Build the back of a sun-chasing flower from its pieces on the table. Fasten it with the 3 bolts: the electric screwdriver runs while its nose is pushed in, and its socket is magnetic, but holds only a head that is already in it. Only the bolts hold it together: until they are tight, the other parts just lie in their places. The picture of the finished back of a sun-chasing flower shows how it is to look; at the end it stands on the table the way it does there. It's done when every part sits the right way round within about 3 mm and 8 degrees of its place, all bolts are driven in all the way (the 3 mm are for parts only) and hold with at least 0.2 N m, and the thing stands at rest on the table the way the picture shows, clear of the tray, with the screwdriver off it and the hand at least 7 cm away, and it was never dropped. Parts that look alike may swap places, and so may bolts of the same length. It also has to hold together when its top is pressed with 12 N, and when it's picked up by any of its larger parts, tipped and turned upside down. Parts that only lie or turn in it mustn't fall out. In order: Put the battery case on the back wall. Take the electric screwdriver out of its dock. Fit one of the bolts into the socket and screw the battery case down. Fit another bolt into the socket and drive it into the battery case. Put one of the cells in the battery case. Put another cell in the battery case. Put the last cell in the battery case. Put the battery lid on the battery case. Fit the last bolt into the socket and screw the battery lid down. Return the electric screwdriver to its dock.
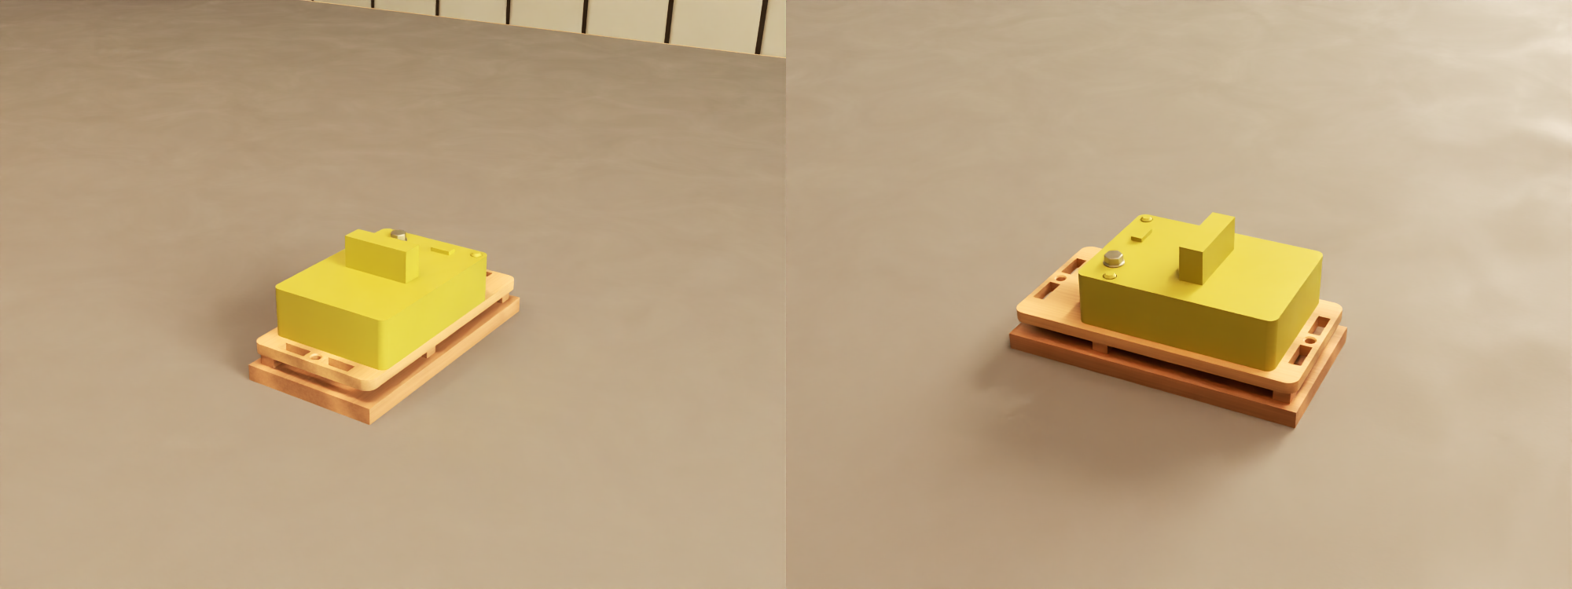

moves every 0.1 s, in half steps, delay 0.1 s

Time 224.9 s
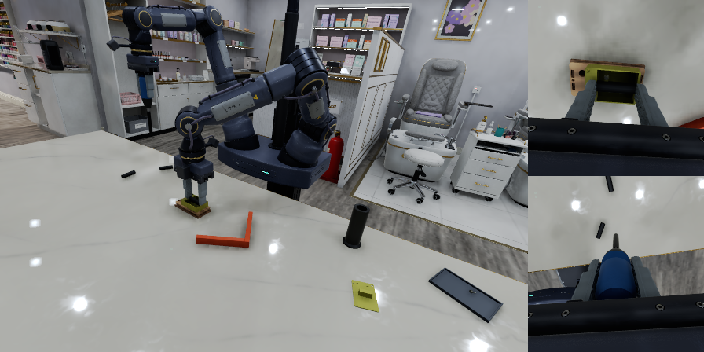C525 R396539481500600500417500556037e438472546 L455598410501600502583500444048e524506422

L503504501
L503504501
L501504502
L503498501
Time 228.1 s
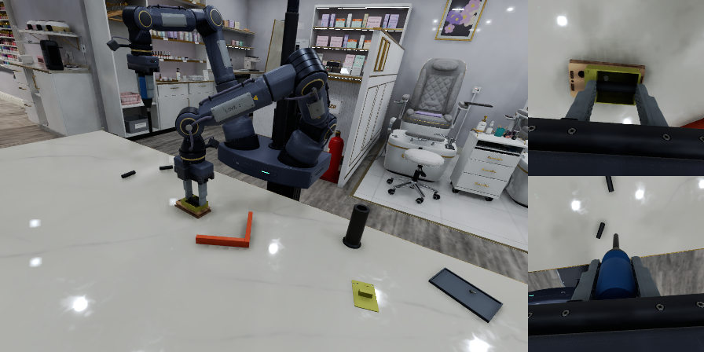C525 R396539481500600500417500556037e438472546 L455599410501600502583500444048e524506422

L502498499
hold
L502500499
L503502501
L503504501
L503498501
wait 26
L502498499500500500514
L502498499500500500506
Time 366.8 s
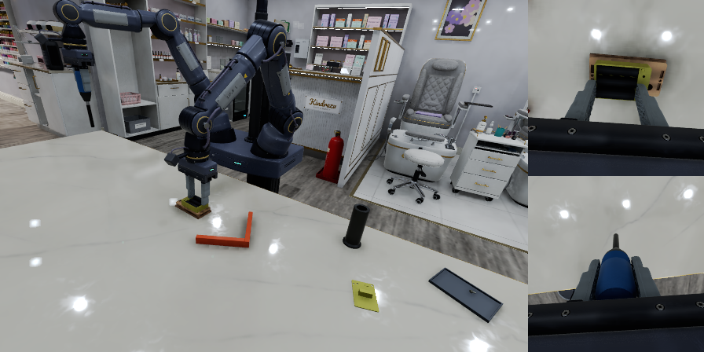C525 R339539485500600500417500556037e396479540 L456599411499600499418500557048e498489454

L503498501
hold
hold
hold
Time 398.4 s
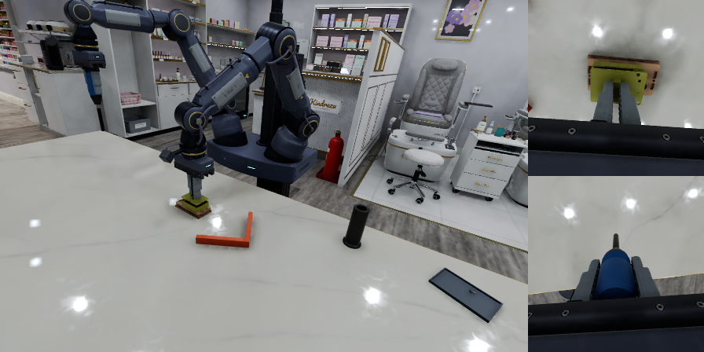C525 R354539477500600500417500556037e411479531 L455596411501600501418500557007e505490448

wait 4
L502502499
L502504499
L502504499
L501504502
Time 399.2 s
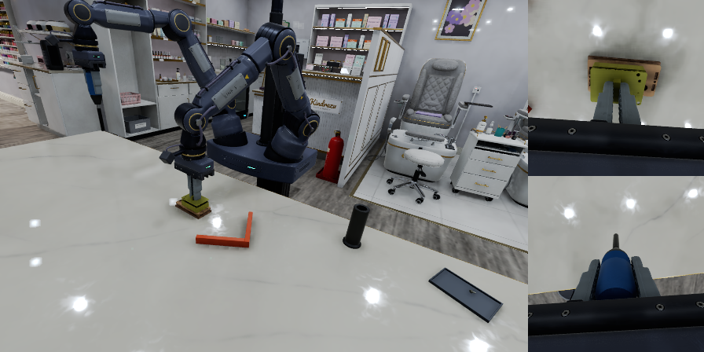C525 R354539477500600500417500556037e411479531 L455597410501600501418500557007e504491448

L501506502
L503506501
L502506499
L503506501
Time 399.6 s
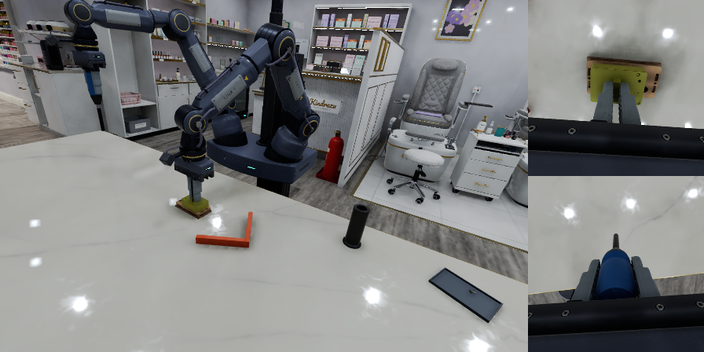C525 R354539477500600500417500556037e411479531 L455598410501600501418500557007e504491448

L503506501
L503506501
hold
L503498501
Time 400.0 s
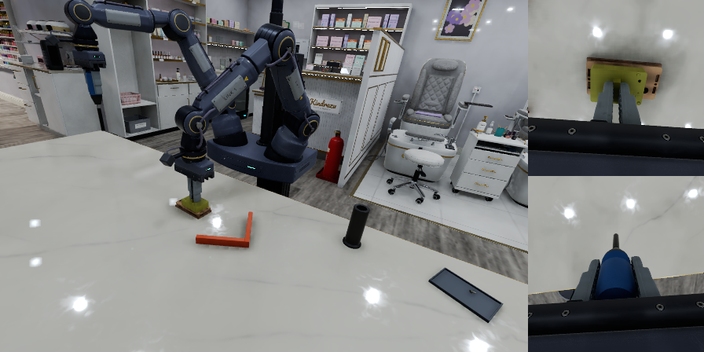C525 R354539477500600500417500556037e411479531 L455598410500600500418500557007e504491448

hold
hold
hold
hold
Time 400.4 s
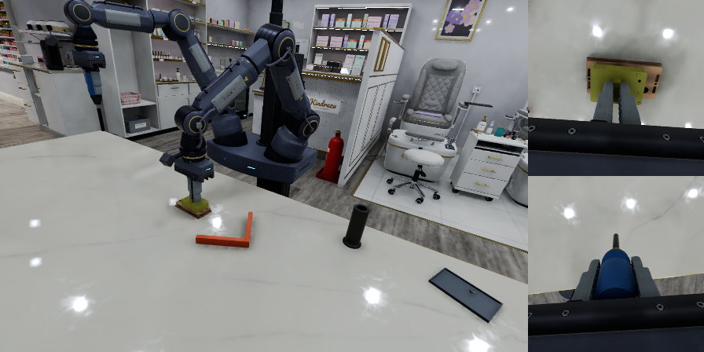C525 R354539477500600500417500556037e411479531 L455598410501600501418500557007e504491448

hold
hold
hold
L503500501501500502515
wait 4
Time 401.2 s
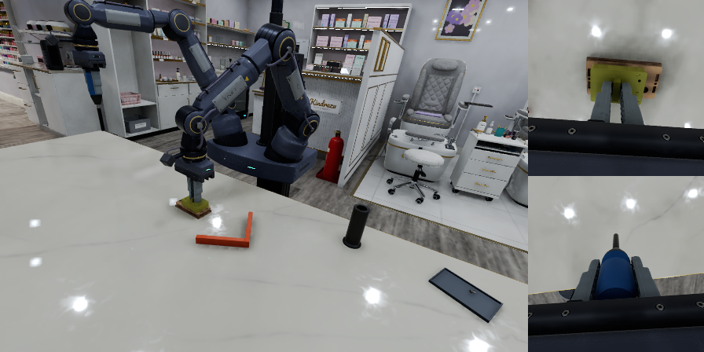C525 R354539477500600500417500556037e411479531 L455598410500600501418499557018e504491447

hold
L502492499
L502482499
L499470496500500500536
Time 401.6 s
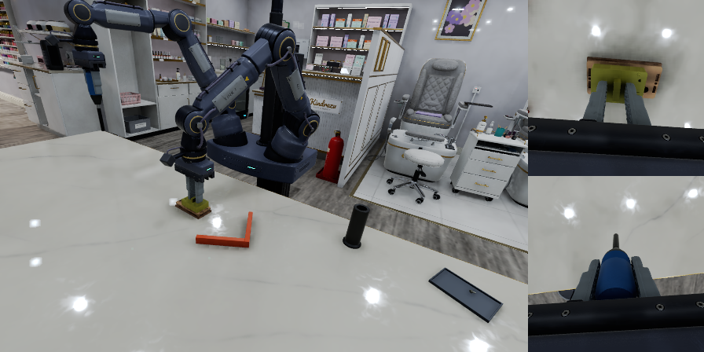C525 R354539477500600500417500556037e411479531 L455598410500600501418499557022e504491447

L492458488
L487456481
L487464481
L493476487
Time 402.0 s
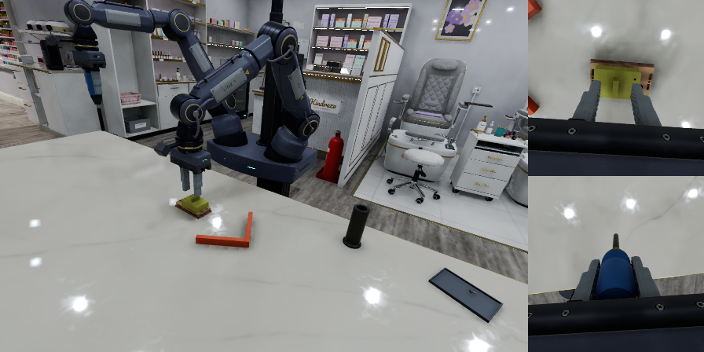C525 R354539477500600500417500556037e411479531 L453590408500600501418499557045e505490448

hold
hold
hold
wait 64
B500504500
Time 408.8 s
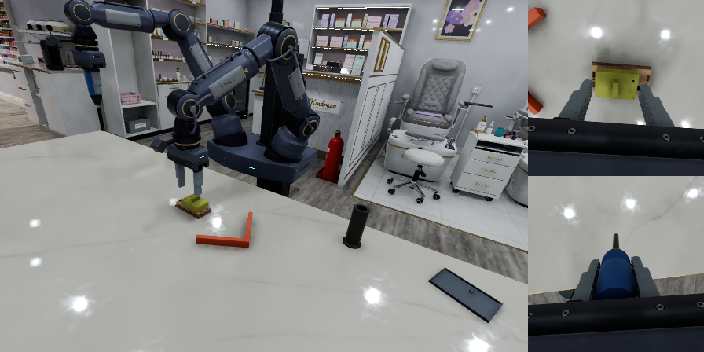C525 R354539477500600500417500556037e411479531 L452588406500600501418499557058e505490448

B500514500
L502498499 B500526500
B500539500
B500550500
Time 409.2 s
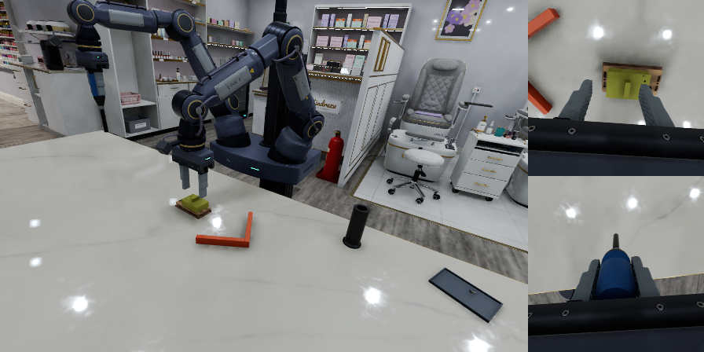C525 R360539473500600500417500556037e416479528 L458588403500600501418500557058e510490445

B500558500
B500563500
B500568500
B500568500
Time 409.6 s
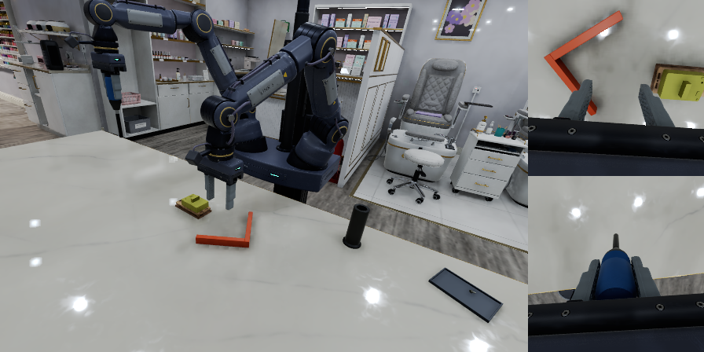C525 R381539461500600500417500556037e435479517 L478588390500600501418500557058e529490434

B500566500
B500562500
B500556500
B500547500
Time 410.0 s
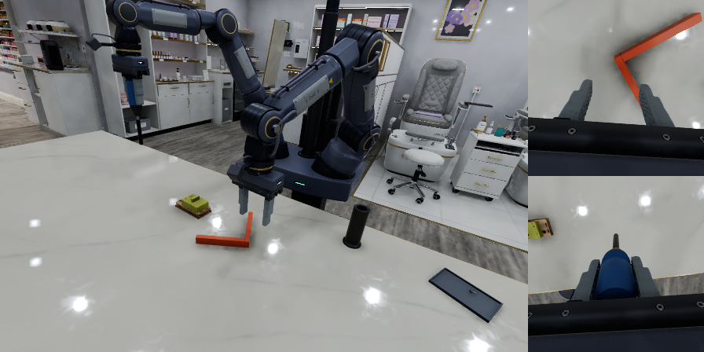C525 R404539447500600500417500556037e458479503 L501588377500600501418499557058e552490420

B500535500
B500523500
B500510500
hold
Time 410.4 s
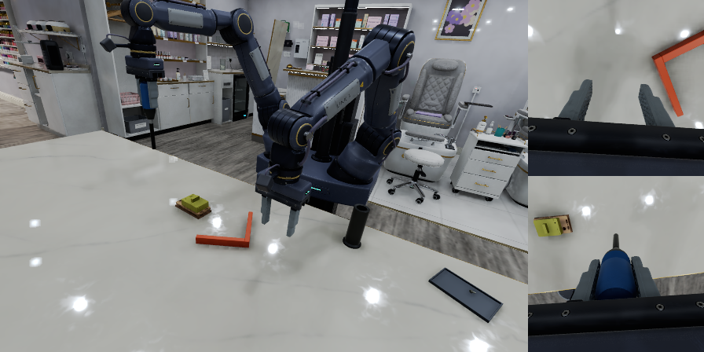C525 R415539440500600500417499556037e472479495 L513588370500600501418499557058e566490412

hold
hold
hold
hold
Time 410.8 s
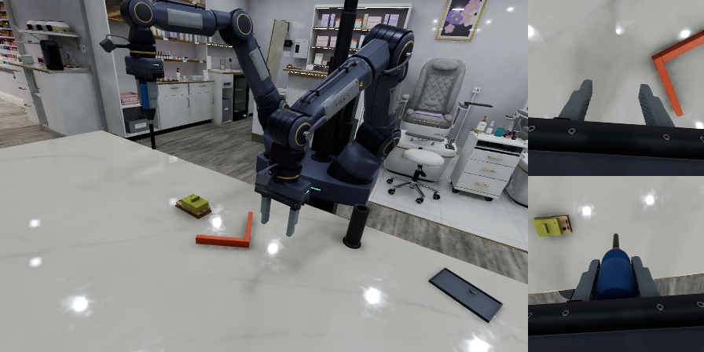C525 R415539441500600500417500556037e472479495 L512588370500600501418499557058e566490412

hold
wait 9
L510498499500496500495
L534500494500480500500
L562502489500462500495
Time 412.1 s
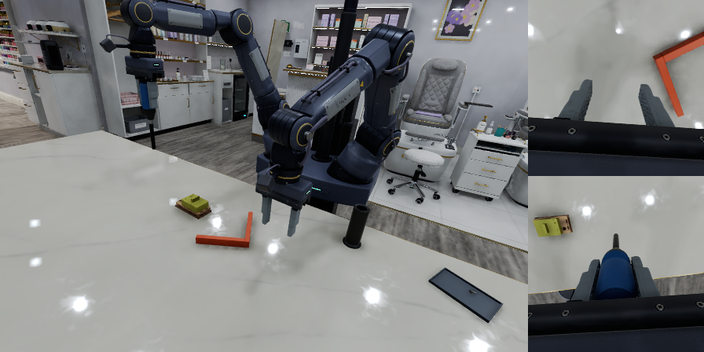C525 R415539441500600500417500556037e472479495 L513588370500600501416500555058e566490412

L588502484498448501500
L602502481500440500500
L608504481500436500495
L610506482499434498500
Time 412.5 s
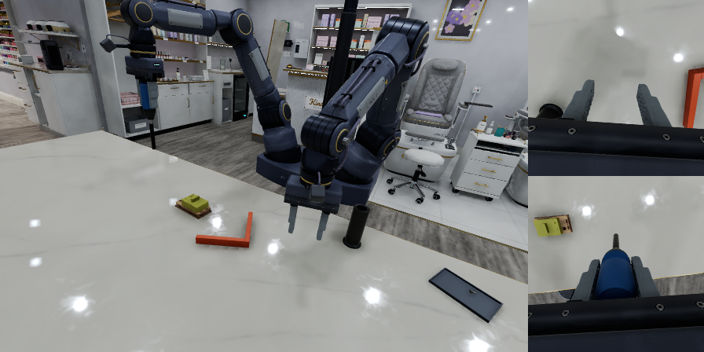C525 R415539441500600500417500556037e472479495 L531589366500600501402499520053e574486413

L610506482499434498495
L610504482500434500495
L606504482500436500500
L606506482499436498495
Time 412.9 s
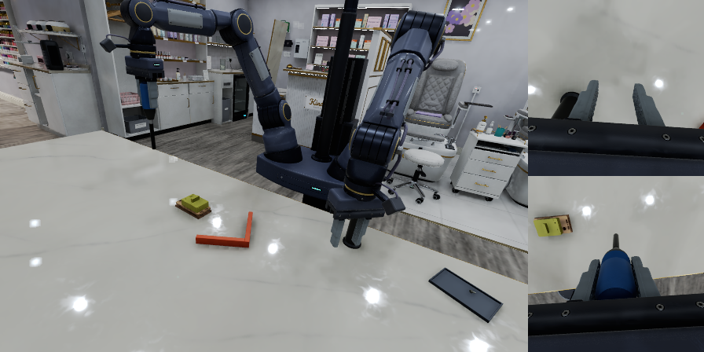C525 R415539440500600500417500556037e472479495 L553590363499600501404500473043e583482415

L608506481499436498500
L610506481500434500495
L610504481498434501500
L608506481499436498495
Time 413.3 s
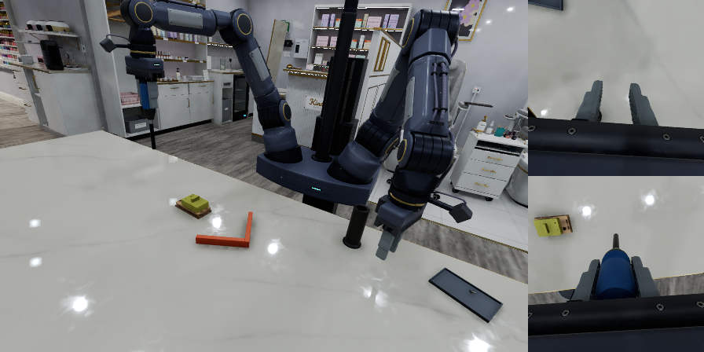C525 R415539440500600500417500556037e472479495 L575592358499600501426500433033e589480415

L608506481499434498500
L605506480500436500500
L607504479498436501500
L608504481500436500500
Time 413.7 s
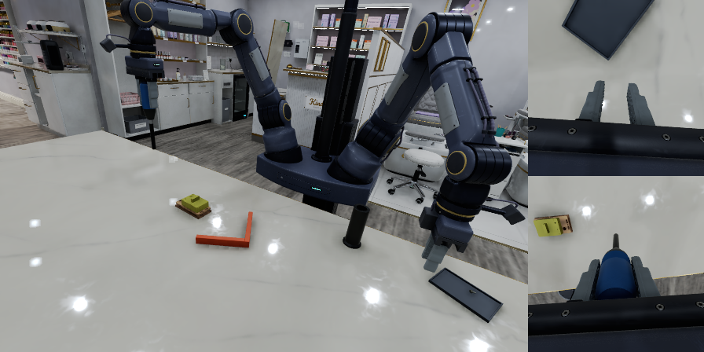C525 R415539440500600500417500556037e472479495 L597593354499600500464500407028e595481413

L607504484499436498500
L602508483499438498500
L582522486498452501500
L555536493500468500500
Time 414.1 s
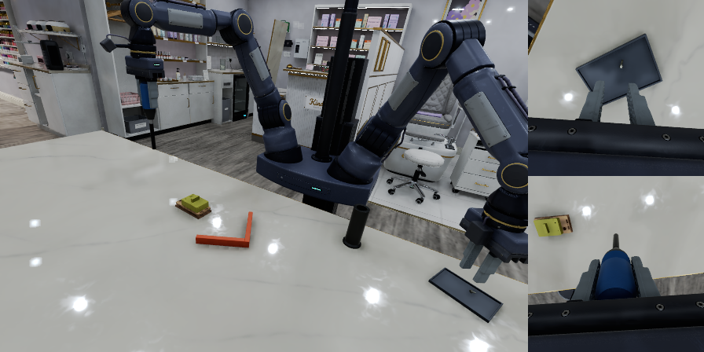C525 R415539440500600500417500556037e472479495 L618595350500600500508500400028e599485408

L529542498500484500500
L509536501
L501520502
hold
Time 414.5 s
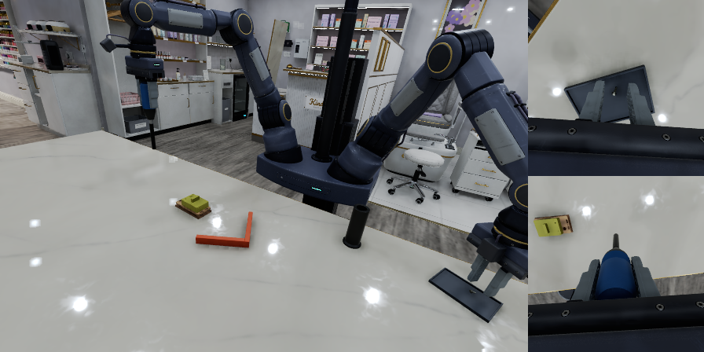C525 R415539440500600500417500556037e472479495 L624603350499600500519500402028e601490402

hold
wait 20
L500498500500502500495
L496498501500510500500
L492500501500520500495
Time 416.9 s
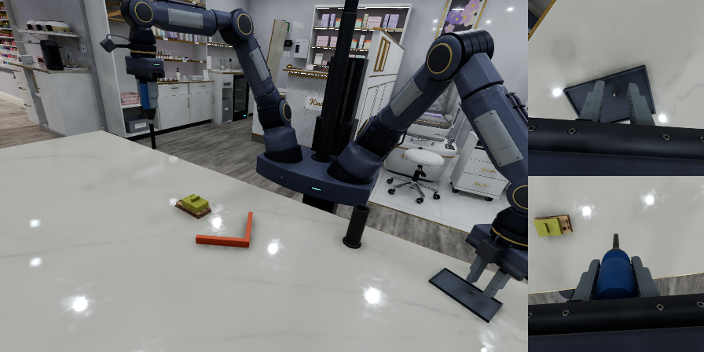C525 R415539440500600500417500556037e472479495 L623603350499600500518500402028e600490402

L490500501498530501500
L489502500500536500495
L492502501500532500500
L494502500500524500495
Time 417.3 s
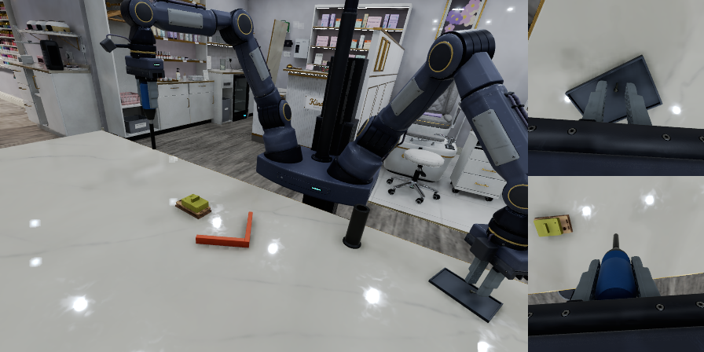C525 R415539440500600500417500556037e472479495 L621603349499600500499500400023e601490402

L496500501
L498498501500504500495
L501498502
L501498502500500500495
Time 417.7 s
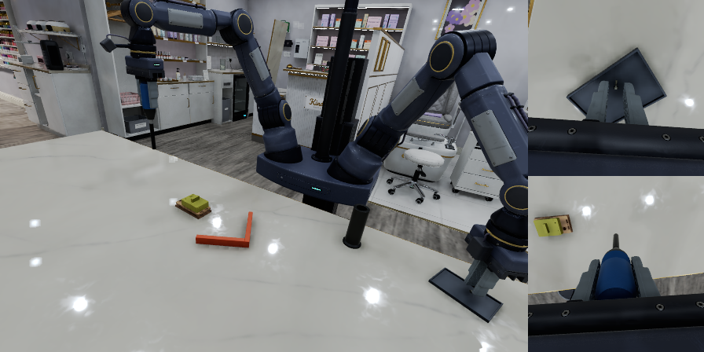C525 R415539440500600500417500556037e472479495 L620603349500600500488500401018e602490402

L501500502500500500497
hold
hold
hold
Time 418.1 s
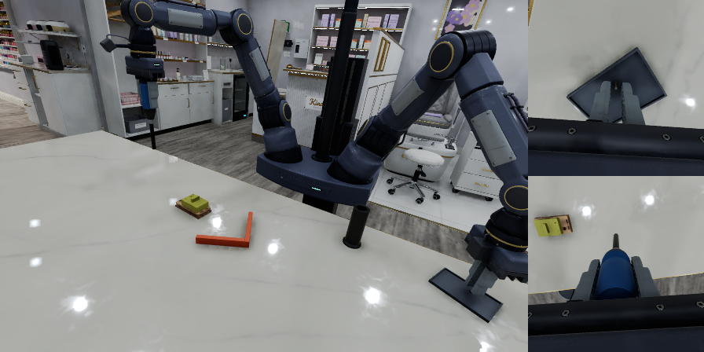C525 R415539440500600500417500556037e472479495 L620604349500600500487500401010e602490402

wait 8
L503502501
L503506501
L501508502
L501508502
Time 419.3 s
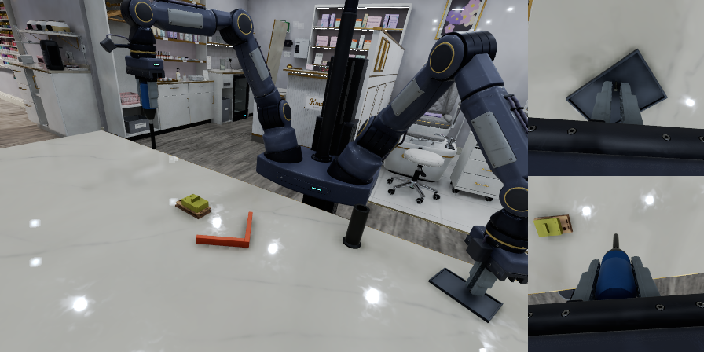C525 R415539440500600500417500556037e472479495 L621604349500600500488500401010e602490402

L501508502
L501508502
L500508500
L501508502
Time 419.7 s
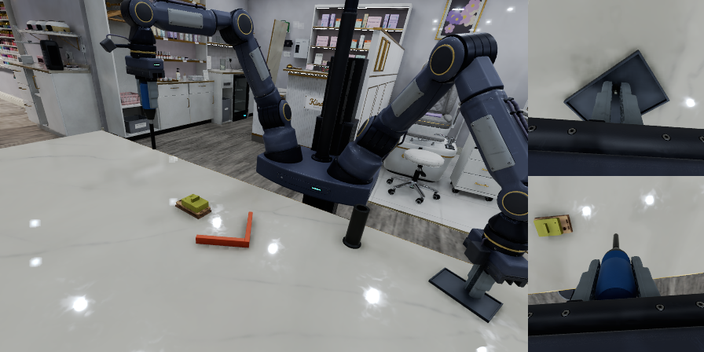C525 R415539440500600500417500556037e472479495 L621606349500600500487500401010e602491401

L501498502
hold
hold
hold
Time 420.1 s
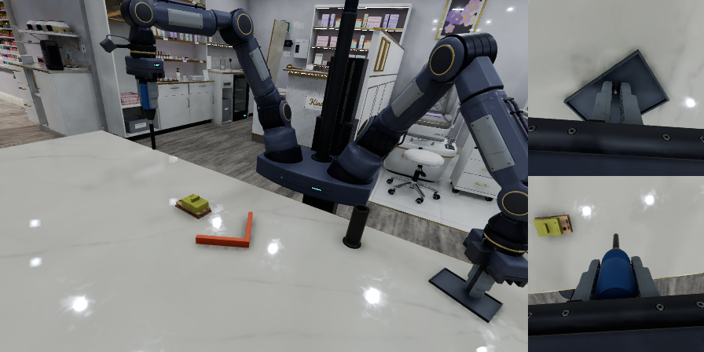C525 R415539440500600500417500556037e472479494 L620606349500600500487500401010e602491401

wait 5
L500498500498500501497
hold
L501498502
L501498502500500500508
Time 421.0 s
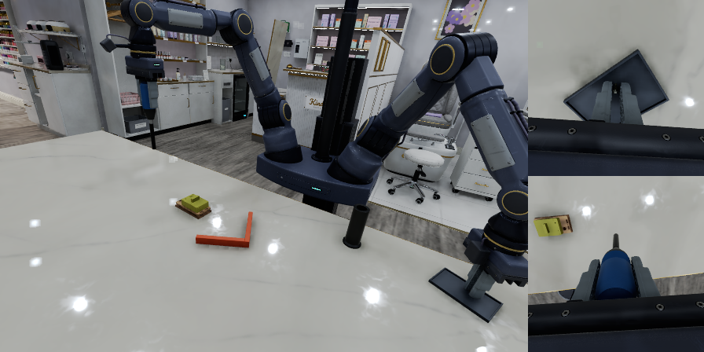C525 R415539440500600500417500556037e472479495 L620606349499600500487499401010e602491401

L501498502500500500497
hold
hold
L501498502500500500508
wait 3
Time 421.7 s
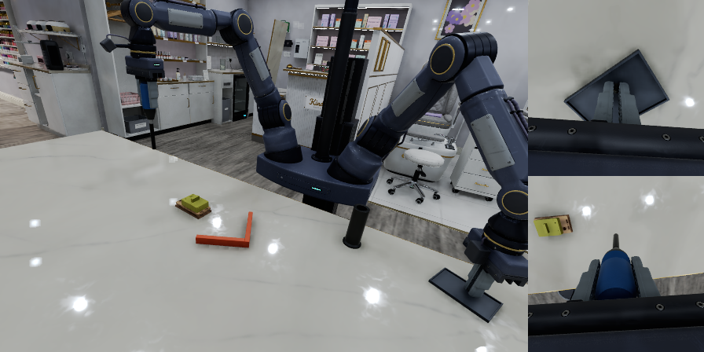C525 R415539440500600500417500556037e472479495 L620606349499600500488500401006e602491401

hold
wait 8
L497498499
L494498496
L491500493
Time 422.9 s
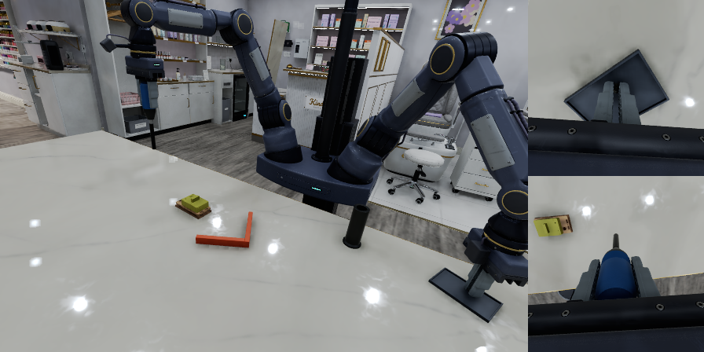C525 R415539440500600500417500556037e472479495 L620606349499600500488500401007e602491401

L492500494
L495500498
hold
hold
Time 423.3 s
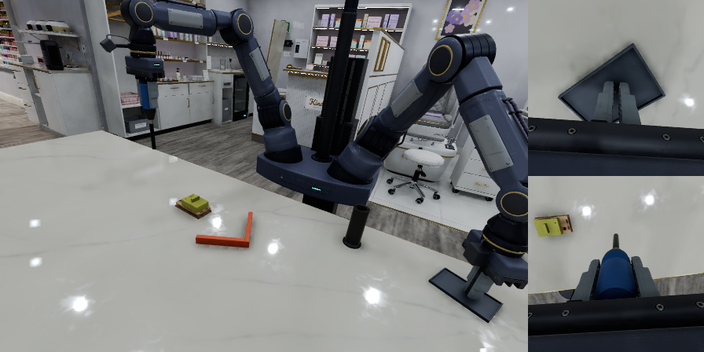C525 R415539440500600500417500556037e472479495 L619606348499600500488500401007e601492400

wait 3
L501498502500500500514
L501498502500500500503
hold
hold
L500496500500500500495
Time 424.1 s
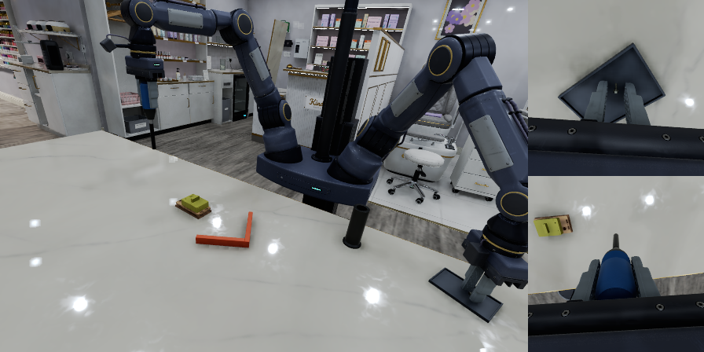C525 R415539440500600500417500556037e472479495 L619606348499600500488500401017e601492400

L500488500
L504482501
L513482500
L521488499500500500512
